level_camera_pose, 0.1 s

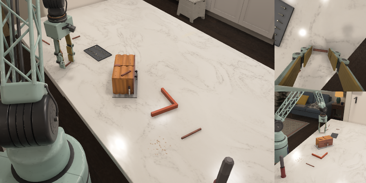R -381 795 1184, 0 100 0, -47 0 -88, 62. Base. Camera 822, 0 65 76, 100 0 0
R405699546500600500453500412062 B500500500

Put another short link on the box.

R405699546500600501453500412062
